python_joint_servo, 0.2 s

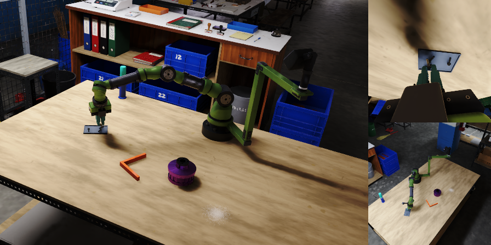R joints 13 65 15 43 -58 91 -120, 580 -135 52, -6 -27 -96, 99 8 -8, 11. Camera 853 1462 948, -36 -80 -47, -93 36 10
arm.servo_j([0.219, 1.131, 0.254, 0.750, -1.006, 1.588, -2.097])
arm.gripper.move(0.011)

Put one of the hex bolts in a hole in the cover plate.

arm.servo_j([0.122, 1.023, 0.244, 0.951, -1.127, 1.607, -1.982])
arm.gripper.move(0.007)
